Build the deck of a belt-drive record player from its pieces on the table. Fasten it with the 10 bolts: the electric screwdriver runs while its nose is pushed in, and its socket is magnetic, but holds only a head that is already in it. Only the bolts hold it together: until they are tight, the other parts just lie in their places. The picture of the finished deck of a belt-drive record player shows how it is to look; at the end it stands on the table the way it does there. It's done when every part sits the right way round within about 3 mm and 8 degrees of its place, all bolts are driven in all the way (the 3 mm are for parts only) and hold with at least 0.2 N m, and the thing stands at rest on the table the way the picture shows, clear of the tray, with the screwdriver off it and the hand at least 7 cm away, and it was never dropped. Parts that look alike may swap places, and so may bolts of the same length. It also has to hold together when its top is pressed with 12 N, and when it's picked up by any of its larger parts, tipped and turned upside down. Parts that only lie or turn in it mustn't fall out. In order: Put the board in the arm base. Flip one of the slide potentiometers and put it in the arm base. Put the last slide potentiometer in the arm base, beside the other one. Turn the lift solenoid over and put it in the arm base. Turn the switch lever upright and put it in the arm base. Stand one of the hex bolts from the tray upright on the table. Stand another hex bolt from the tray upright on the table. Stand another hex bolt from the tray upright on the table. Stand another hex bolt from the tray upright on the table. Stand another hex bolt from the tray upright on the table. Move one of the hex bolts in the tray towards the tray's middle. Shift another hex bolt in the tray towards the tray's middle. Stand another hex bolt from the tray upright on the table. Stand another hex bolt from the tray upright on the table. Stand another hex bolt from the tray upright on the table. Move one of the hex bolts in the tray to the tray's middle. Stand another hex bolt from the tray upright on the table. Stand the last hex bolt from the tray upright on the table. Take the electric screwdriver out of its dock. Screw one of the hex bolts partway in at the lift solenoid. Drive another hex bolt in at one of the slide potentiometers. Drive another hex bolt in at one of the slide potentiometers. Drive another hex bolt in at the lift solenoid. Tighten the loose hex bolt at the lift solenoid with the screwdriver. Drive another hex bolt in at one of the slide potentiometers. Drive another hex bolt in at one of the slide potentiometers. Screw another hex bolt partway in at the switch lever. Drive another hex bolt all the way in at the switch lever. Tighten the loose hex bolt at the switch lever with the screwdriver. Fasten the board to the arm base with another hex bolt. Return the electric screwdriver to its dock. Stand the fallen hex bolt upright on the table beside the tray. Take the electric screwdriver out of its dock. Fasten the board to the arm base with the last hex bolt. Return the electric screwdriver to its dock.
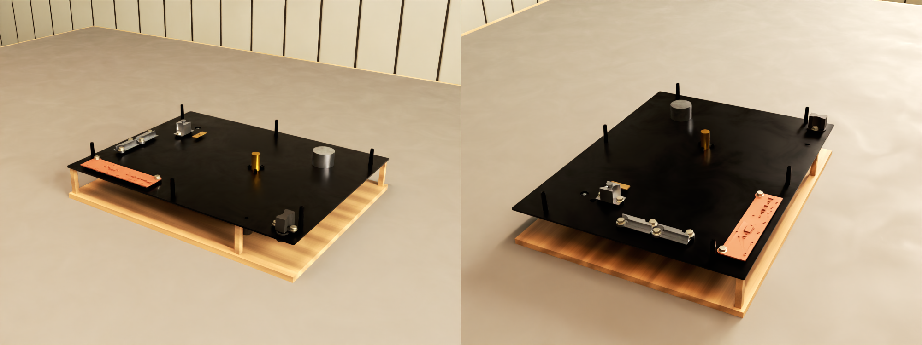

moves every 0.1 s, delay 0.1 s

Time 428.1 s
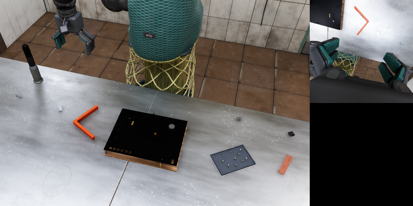C546 R428664482500600500405500530112e432554591

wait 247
Re500494497
Re499490495
R501501500e499489494
Re499489494
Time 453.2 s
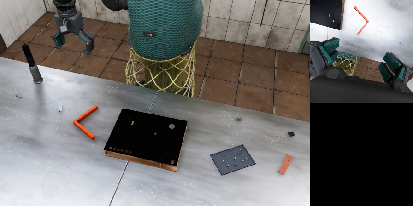C546 R428664482500600500405500530112e432552590

Re499488493
Re499486492
Re499485491
Re499484490
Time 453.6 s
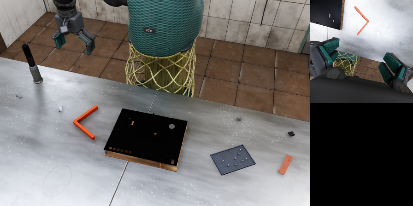C546 R429665482500600500405500530112e431547587

Re499483489
R500500500e499482489
Re499482488
Re499482487
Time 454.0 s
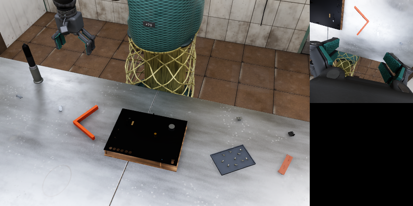C546 R428665482500600500405500530112e431540583

Re499481487
Re499481486
Re499482486
Re499482486
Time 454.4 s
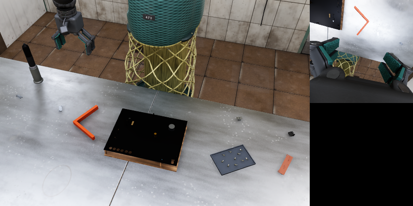C546 R428665482500600500405500530112e430532577

Re499483486
Re499484486
Re499485487
Re499486487
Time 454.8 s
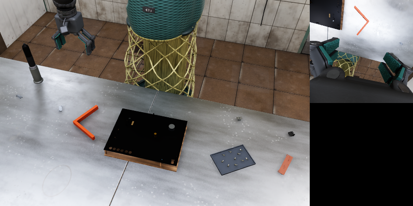C546 R428665482500600500405500530112e430525571

R500499500e500487488
Re500488489
Re500490490
Re500491492
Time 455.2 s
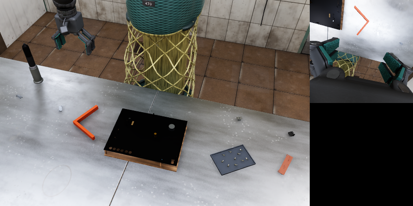C546 R428665482500600500405500530112e429519565

hold
Re500494495
hold
R500498500
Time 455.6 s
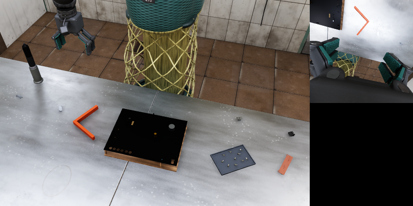C546 R428665482500600500405500530112e429517562

Re500498498
hold
hold
R501500500
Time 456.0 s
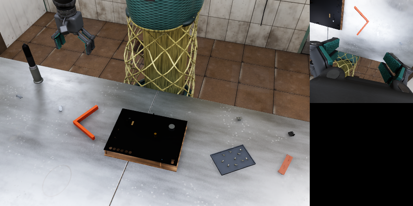C546 R428664482500600500405500530112e429515561

hold
hold
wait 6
B500500502
R503500498500499500500 B500500508
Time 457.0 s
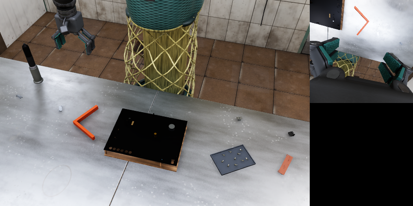C546 R429664482500600500405500530112e429515561

R509500495500498500500 B500500516
R515500492500497500500 B500500525
R519500490500497500500 B500500534
R520500490500496500500 B500500543
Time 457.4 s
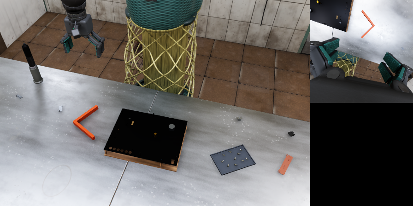C546 R441664476500600500402500521112e433516556

R520500491500496500500 B500500550
R520500493500496500500 B500500557
R518499495500497500500 B500500563
R517499496500497500500 B500500569
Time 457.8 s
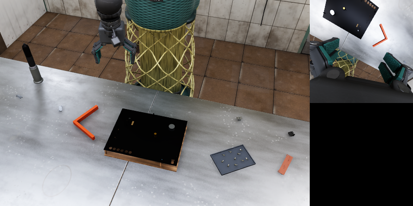C546 R472665464500600500400500500112e447517543

R516499497500497500500 B500500573
R514500498 B500500577
R512500499500498500500 B500500580
R511500500 B500500583
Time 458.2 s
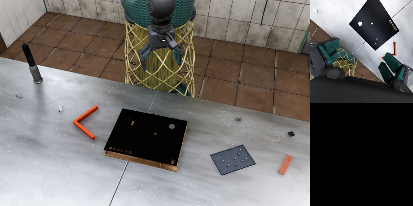C546 R513664459500600500403500475112e469518530

R508499501499499500500 B500500584
R505499501499499500500 B500500583
B500500582
R499500500 B500500581
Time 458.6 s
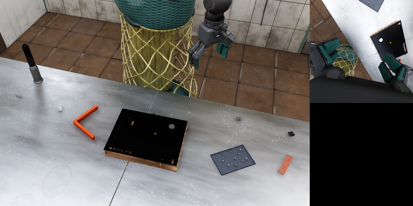C546 R556664465500600500413499450112e494518523

R497500500 B500500578
R495500499500501500500 B500500574
R493500497500502500500 B500500570
R491500495 B500500564
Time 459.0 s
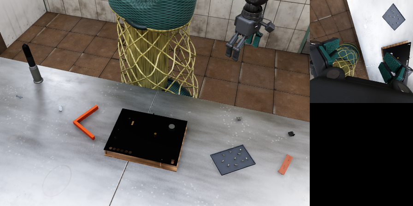C546 R588664478500600500426499432112e516518521

R489499494500502499500 B500500558
R487499493500503499500 B500500551
R485499492500503500500 B500500543
R484500490500503500500 B500500535
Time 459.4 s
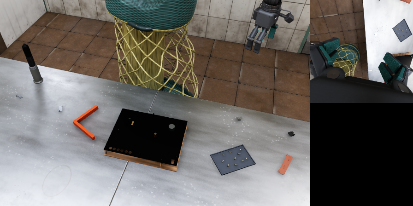C546 R605664490500600500436500423112e530517522

R484500488500504500500 B500500527
R484500487500504500500 B500500519
R483499487500504500500 B500500510
R482500488500504500500
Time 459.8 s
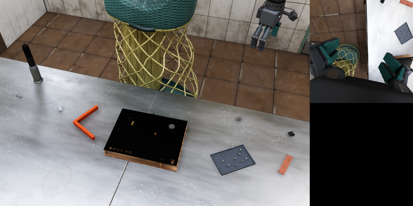C546 R608664491500600500437500422112e535516522

R484500489500503500500
R489500492500502500500
R494499496
hold
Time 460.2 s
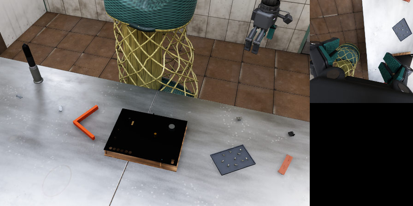C546 R602665487501600500434501425112e531515520

R499500500
hold
R500500500
hold
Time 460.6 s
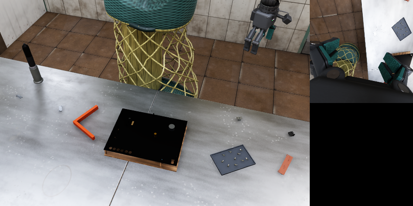C546 R602665487501600500434500425112e531515520

R501499501
R500500500
hold
hold
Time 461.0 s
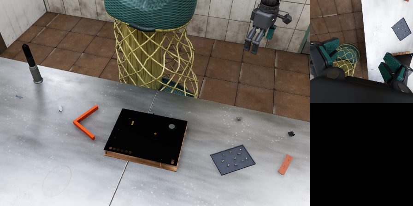C546 R602664487500600500434500425112e531515520

hold
hold
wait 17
R501499499500500500495
R503496492500499500500
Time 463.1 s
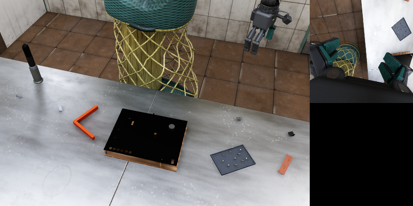C546 R602665487500600500434500425112e531515520

R506495482500497500490
R511503470500494500500
R516513460500493500492
R519521455500492500500
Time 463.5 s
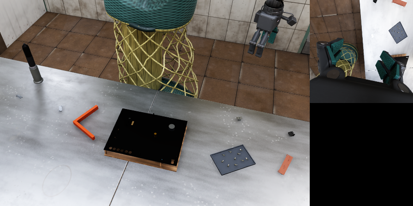C546 R604664480501600500438500422098e531517515

R519523454500492500491
R518524455500493500500
R518524456499493500492
R518527458499492499500
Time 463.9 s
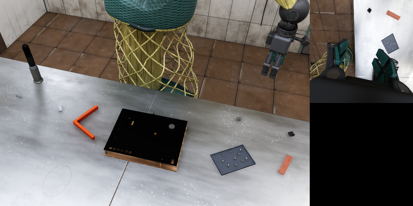C546 R612673460500600501447501415077e537529498

R517529459499492499492
R515530459499493499500
R515530458499493499492
R515532459499493500500
